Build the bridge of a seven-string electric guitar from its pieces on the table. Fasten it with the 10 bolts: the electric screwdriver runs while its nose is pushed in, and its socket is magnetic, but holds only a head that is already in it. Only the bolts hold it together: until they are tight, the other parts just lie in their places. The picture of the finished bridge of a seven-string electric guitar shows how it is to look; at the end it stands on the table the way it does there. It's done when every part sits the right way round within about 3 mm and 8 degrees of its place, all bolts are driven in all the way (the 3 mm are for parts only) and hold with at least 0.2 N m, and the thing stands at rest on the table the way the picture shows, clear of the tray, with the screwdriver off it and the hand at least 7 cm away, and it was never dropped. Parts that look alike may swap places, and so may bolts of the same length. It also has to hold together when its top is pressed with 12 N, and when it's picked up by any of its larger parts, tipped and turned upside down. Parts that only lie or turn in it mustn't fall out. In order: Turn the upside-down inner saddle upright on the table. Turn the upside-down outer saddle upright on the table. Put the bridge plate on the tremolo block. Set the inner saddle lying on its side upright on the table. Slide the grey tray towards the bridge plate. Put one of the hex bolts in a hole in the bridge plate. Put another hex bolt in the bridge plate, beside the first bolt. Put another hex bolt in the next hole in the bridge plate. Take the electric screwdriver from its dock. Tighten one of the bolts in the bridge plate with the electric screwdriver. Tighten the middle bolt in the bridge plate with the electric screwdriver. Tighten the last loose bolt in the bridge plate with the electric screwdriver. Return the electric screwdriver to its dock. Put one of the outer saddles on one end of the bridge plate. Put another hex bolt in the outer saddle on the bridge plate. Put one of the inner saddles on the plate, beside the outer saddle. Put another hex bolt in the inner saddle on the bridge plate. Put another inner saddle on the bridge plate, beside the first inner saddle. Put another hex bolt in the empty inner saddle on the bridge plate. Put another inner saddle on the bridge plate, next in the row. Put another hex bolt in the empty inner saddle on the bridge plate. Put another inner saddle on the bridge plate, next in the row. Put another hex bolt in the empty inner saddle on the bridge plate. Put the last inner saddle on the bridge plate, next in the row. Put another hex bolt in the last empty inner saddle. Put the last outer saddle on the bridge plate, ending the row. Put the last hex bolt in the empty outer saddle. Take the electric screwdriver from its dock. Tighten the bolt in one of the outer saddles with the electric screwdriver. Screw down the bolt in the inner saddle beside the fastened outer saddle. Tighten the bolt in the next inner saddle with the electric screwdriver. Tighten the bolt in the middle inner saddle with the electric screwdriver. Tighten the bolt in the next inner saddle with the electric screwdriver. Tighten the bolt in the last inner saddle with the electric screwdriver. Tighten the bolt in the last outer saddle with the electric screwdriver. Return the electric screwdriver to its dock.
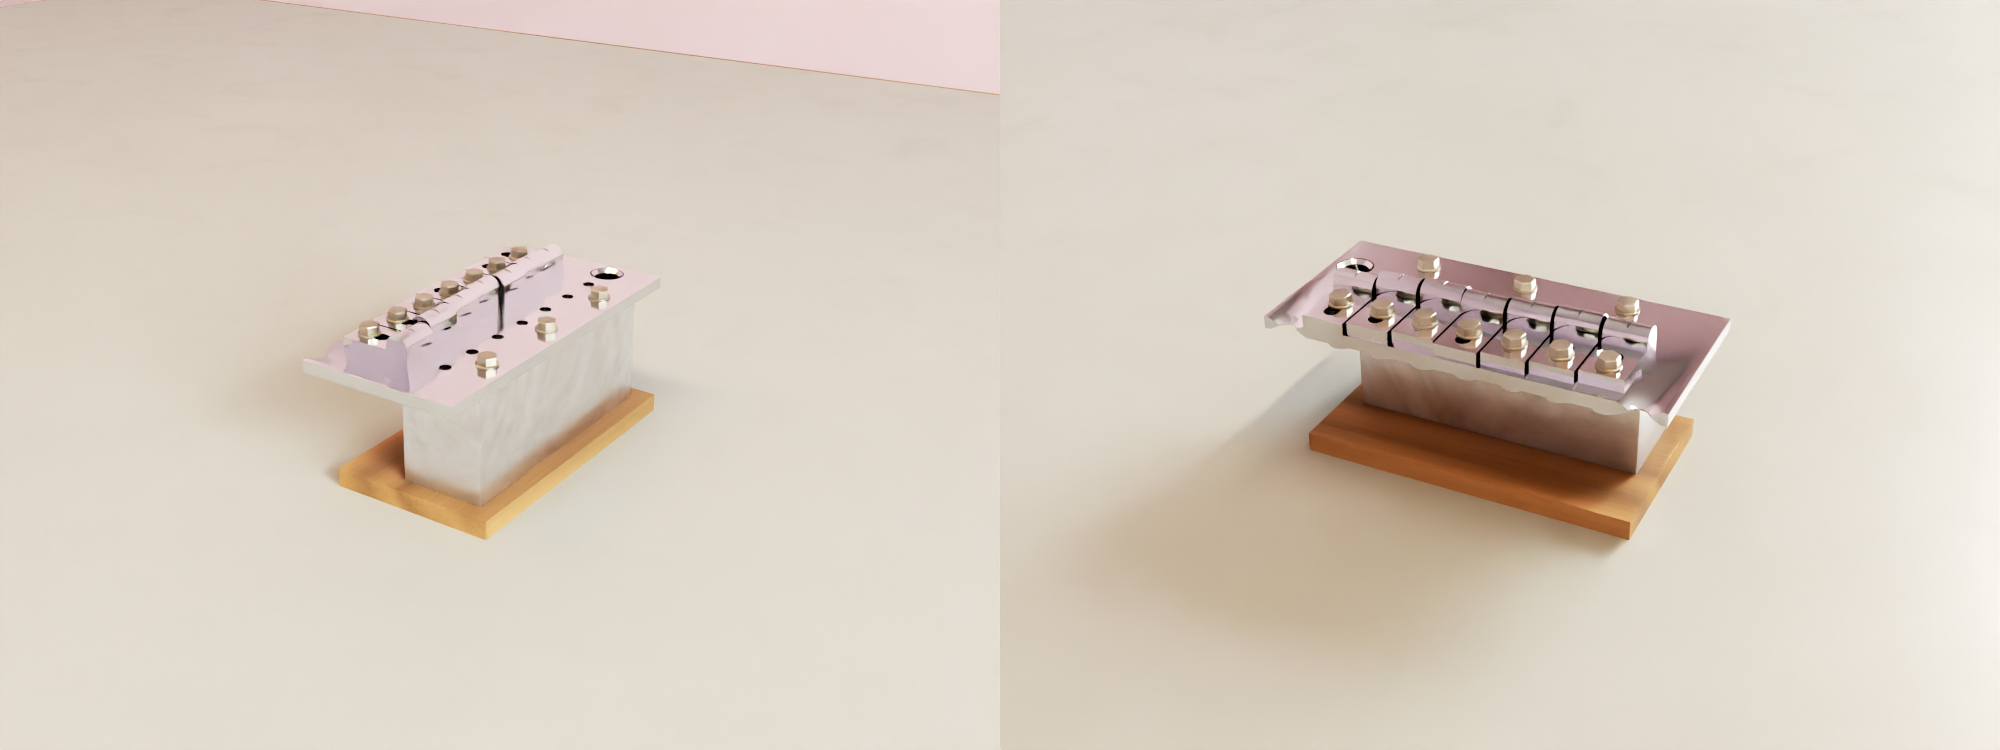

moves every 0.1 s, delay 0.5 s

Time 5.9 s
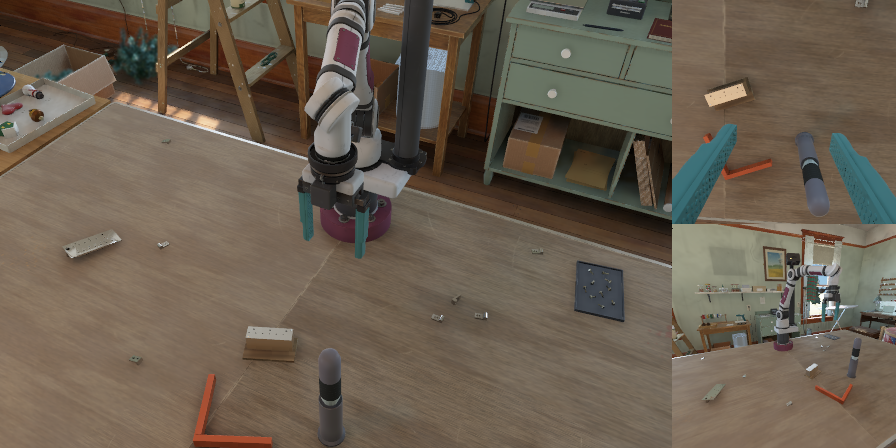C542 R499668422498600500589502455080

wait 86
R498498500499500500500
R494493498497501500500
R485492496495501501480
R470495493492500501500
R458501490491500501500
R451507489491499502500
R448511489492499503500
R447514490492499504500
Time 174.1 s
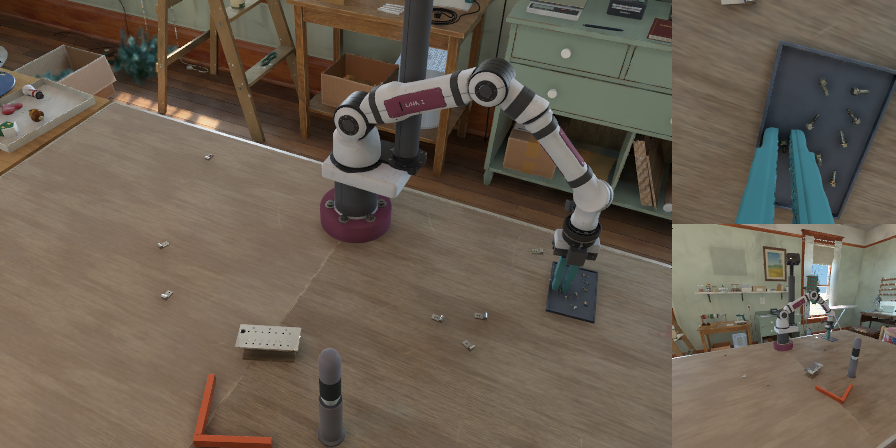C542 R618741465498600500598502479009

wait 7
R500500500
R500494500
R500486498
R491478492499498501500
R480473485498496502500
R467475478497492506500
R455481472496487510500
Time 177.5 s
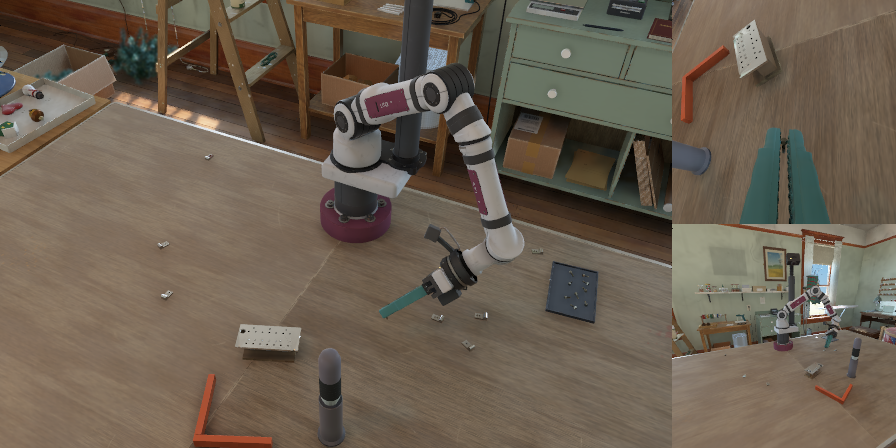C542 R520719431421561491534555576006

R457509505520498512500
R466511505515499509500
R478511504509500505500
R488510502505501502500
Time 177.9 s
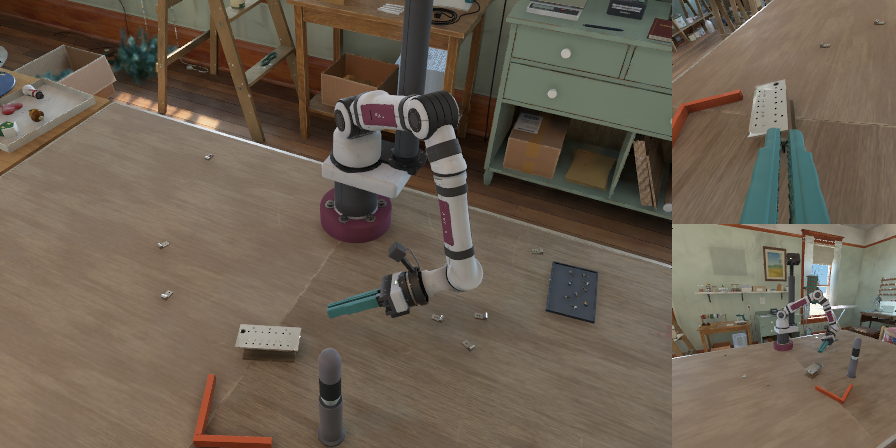C542 R492717430407536499510529595006

R495506500
hold
R500501500
hold
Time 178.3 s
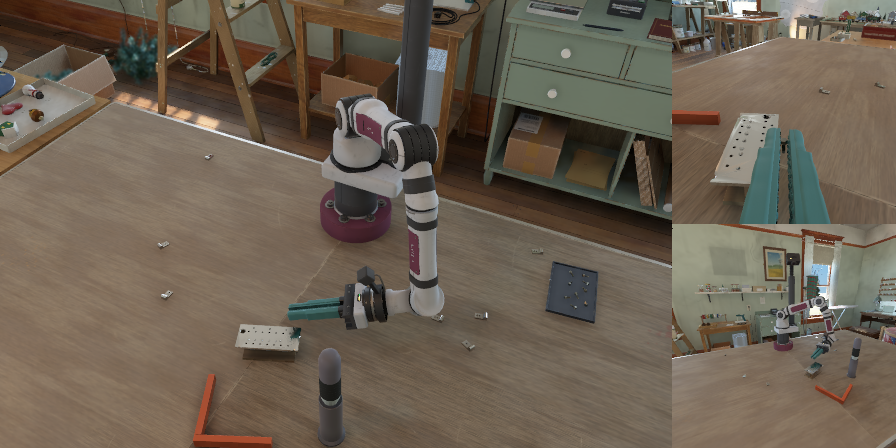C542 R477720432402521505506505600006

hold
hold
hold
hold
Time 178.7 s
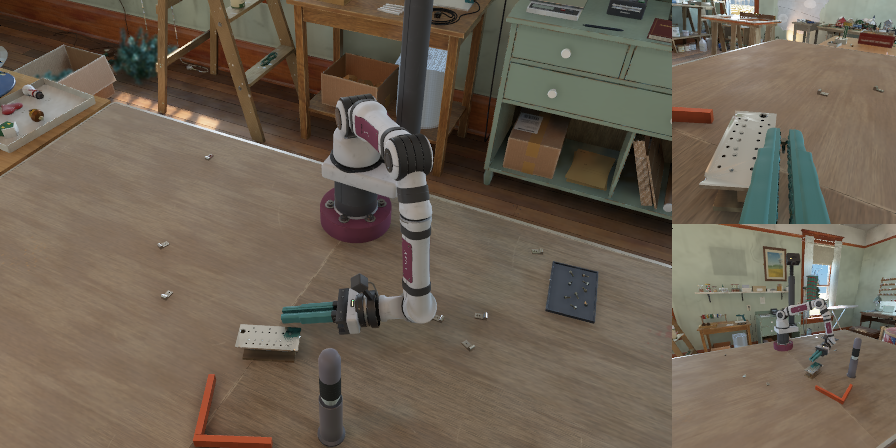C542 R473723432402519506507501600006

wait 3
R496500499
R490499498
R482500496
R476500495
R476501495
R478502495
R484503496
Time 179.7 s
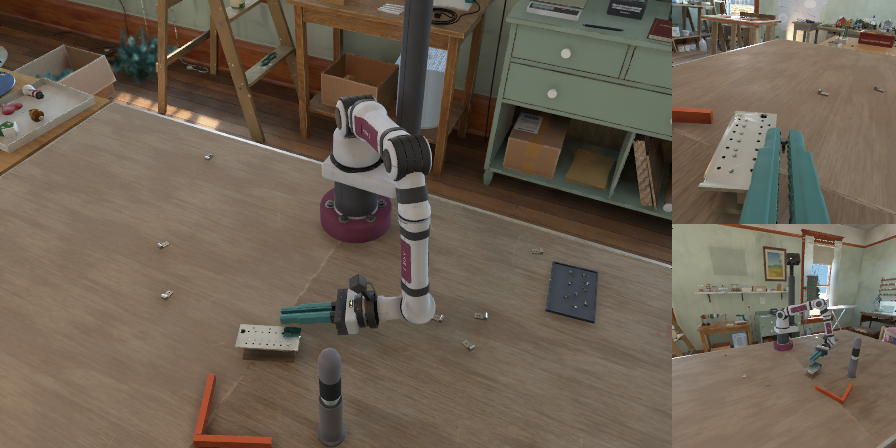C542 R472723432402519506507501600006

R490503498
R495503499
hold
hold
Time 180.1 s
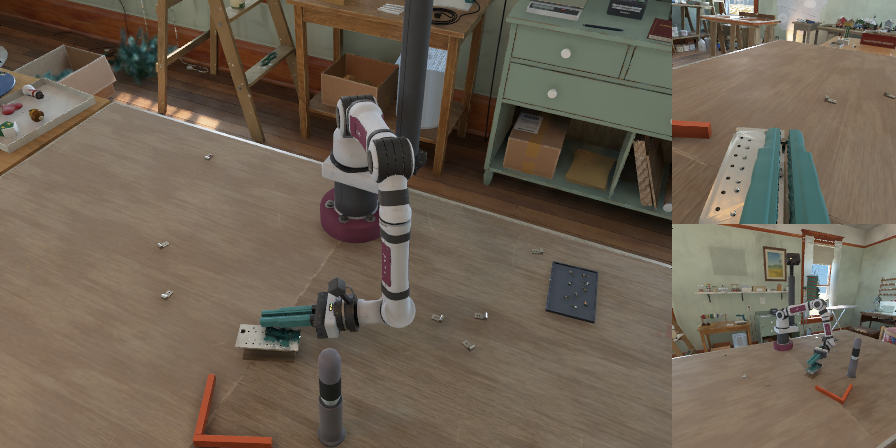C542 R464723430402519507507501600006

hold
hold
hold
R501500500
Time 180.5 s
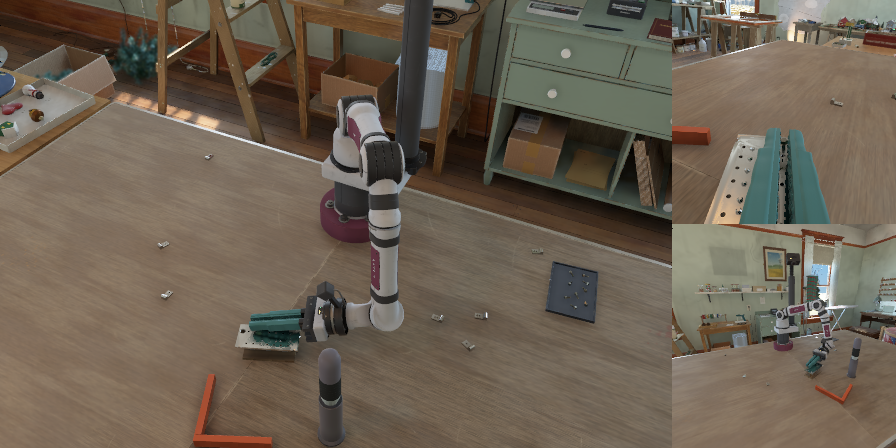C542 R458724429402519506507501600006

R501501500
R500503500
R500504500
hold
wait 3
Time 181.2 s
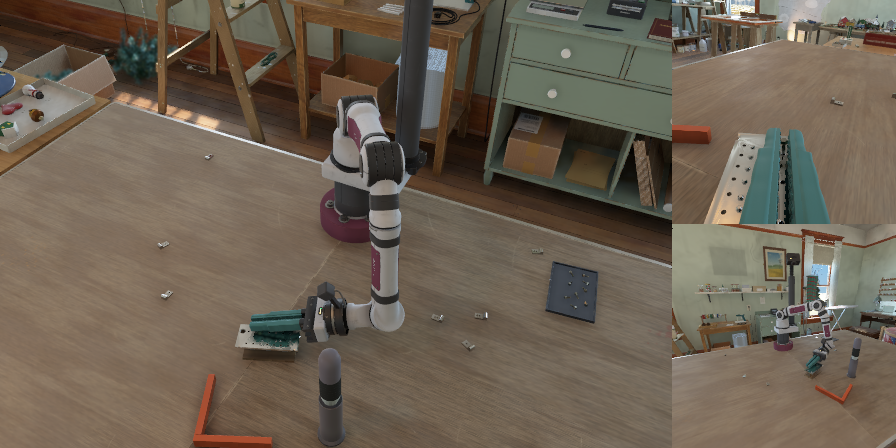C542 R459725429402519506507501600006

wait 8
R500500500500500500514
R500500500500500500505
hold
hold
R501497500
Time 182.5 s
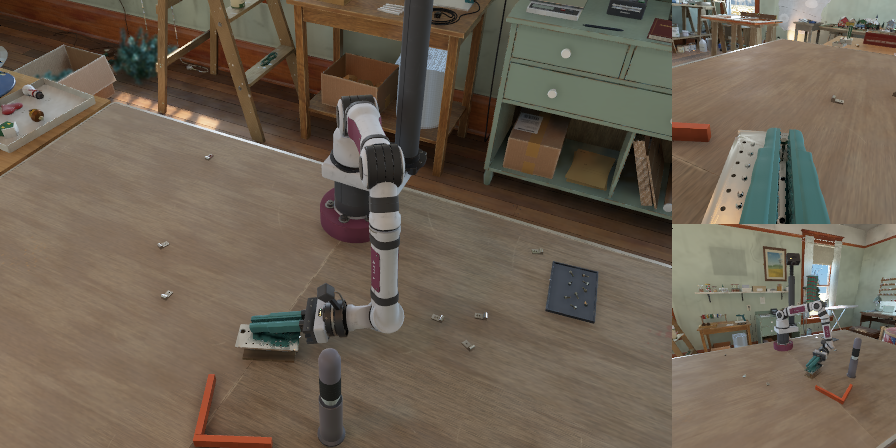C542 R459725429402519506507501600006

R502491500
R506483499499499499500
R514476496498498498500
R526477492497497496506
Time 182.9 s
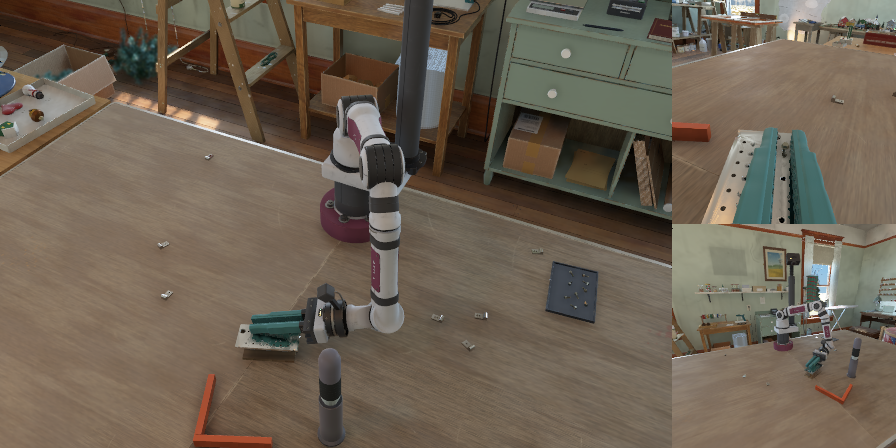C542 R459725429402519506507501600011

R539484488496497493500
R548491486495497490500
R552496486495497488500
R554499489495498487500
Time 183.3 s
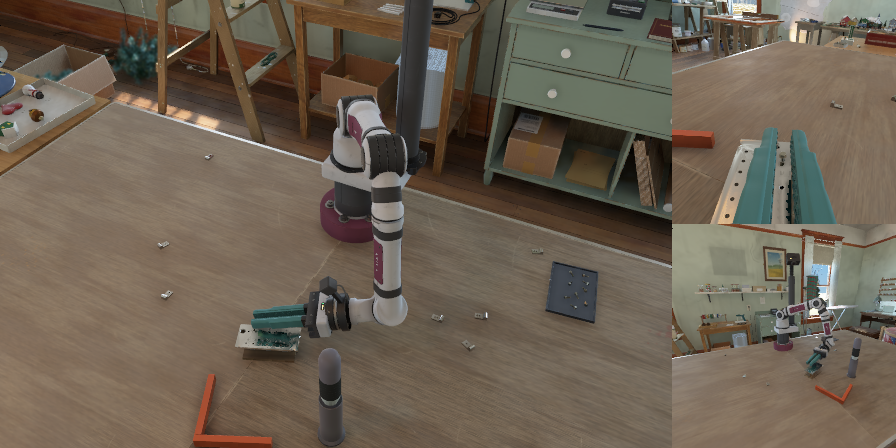C542 R461720429402520505505502600011

R554500492496498486500
R554500495496497485500
R554501497497497484500
R555502498497498483500
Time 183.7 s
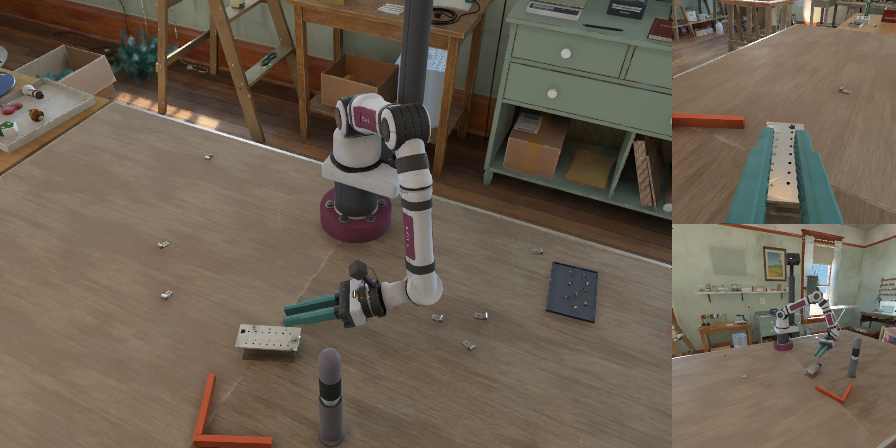C542 R478714424405532498501508600017

R555503500498498483500
R555504502499497483500
R554505503499497483500
R555506504500497483500
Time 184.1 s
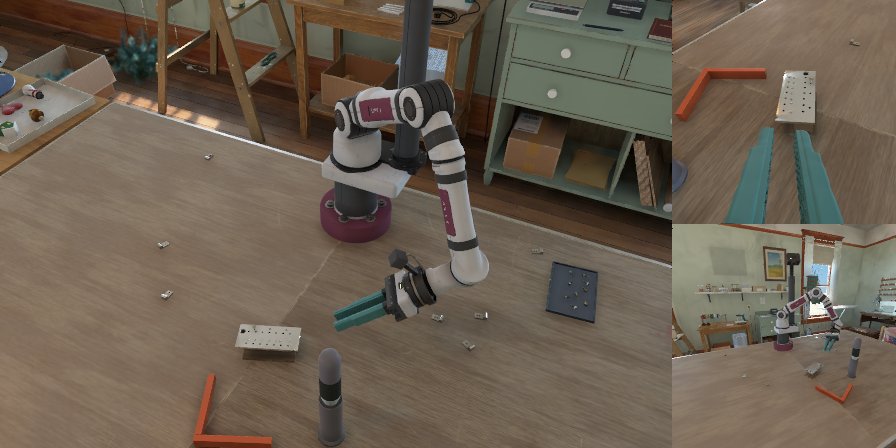C542 R501714421414550491499515599017

R556506506500497483500
R557505509501497484500
R558505513502497484500
R557504516502497484500
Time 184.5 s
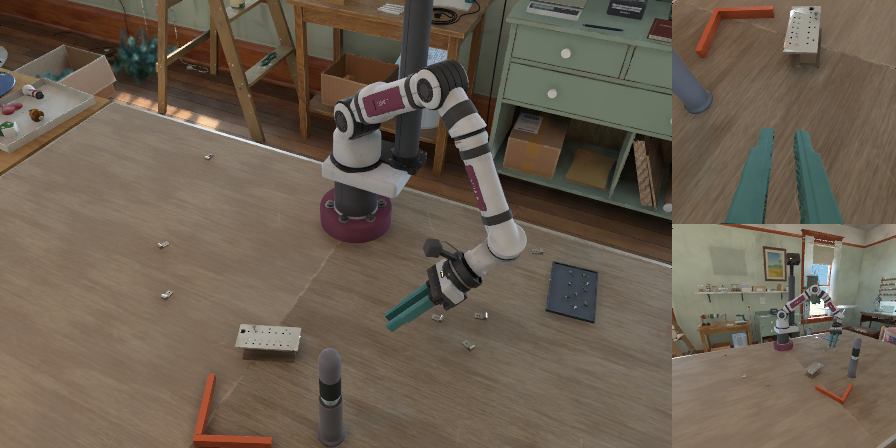C542 R524715421429569486498518598017

R557503517503497484500
R555504518503497484500
R554507520504497484500
R552509522504497485500
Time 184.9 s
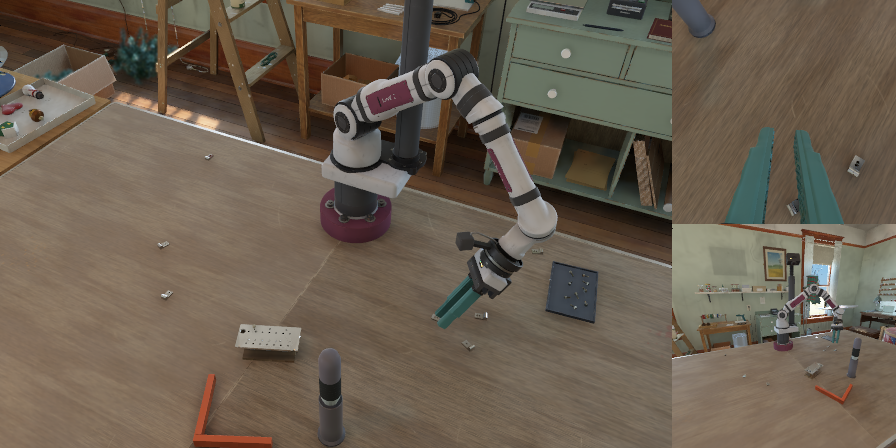C542 R547717424447583483498518598017

R552509523504497486500
R551510524505497487500
R550512526506497487500
R547514528506498488500
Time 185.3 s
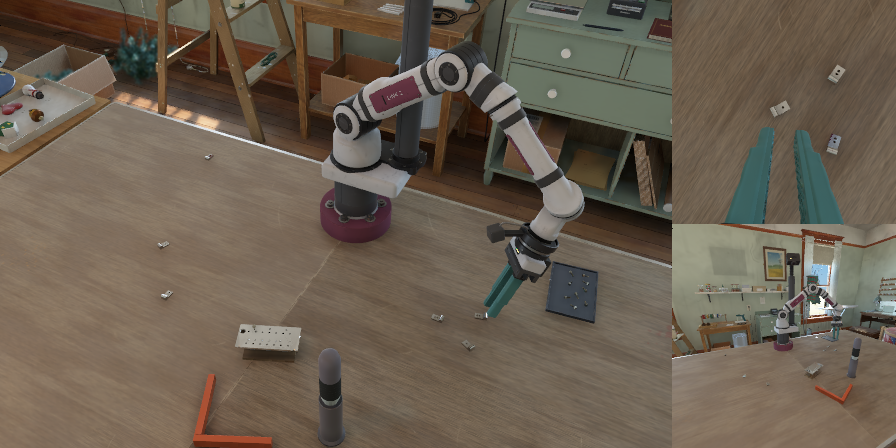C542 R571719431467593484497516599017

R544515528505498489500
R539515525505497491500
R530516521504497493500
R520515515503498496500
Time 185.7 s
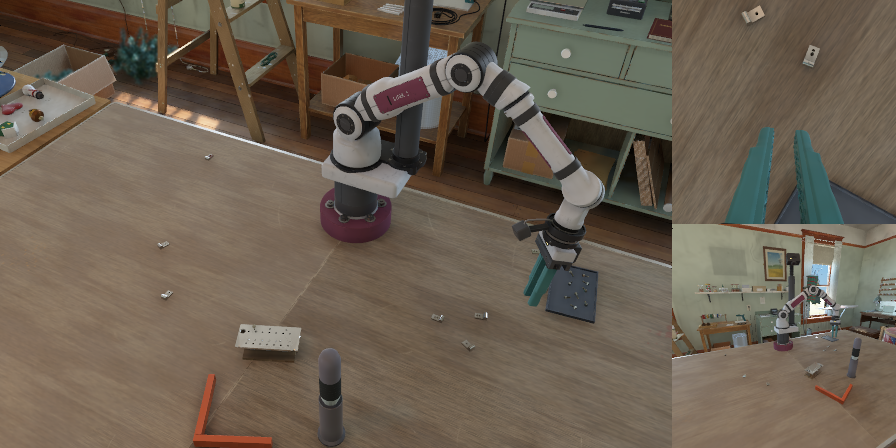C542 R593724441485598489495510599017

R511512508
R504509503
R502504501
hold
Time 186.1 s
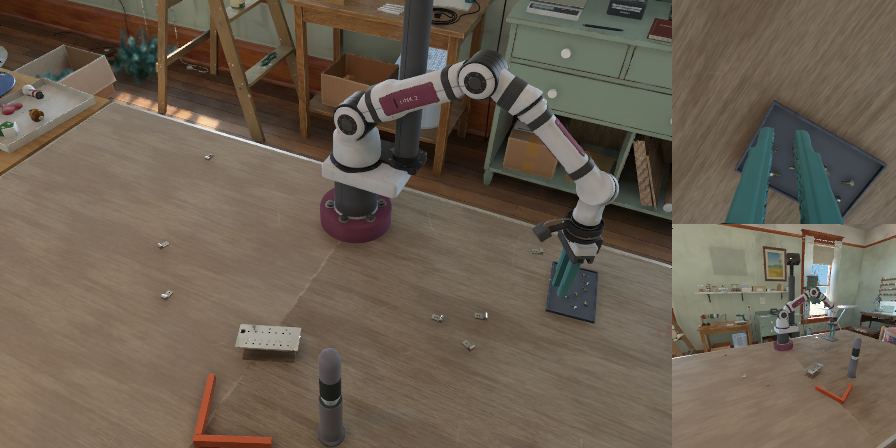C542 R609729451497600495493505600017

hold
hold
hold
hold
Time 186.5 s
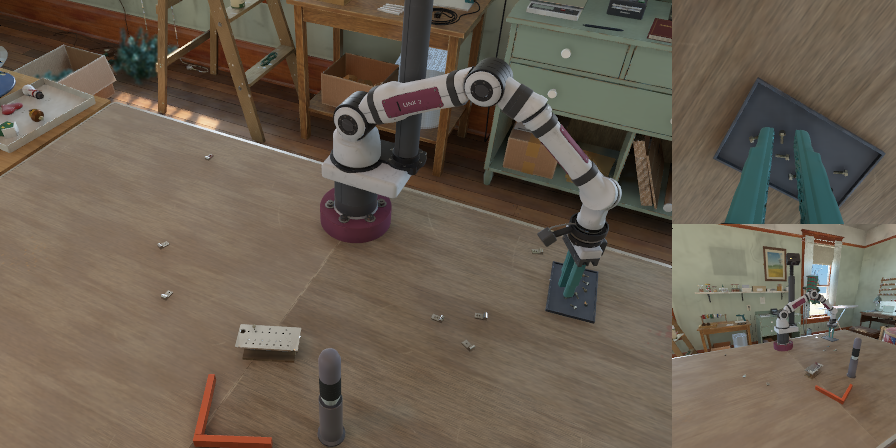C542 R614735455500600497491503600017

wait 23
R500500500500500500493
R500503500501499500500
R500507499501498500500
R499510498500498500504
R499512499
R500511500
R500508500
hold
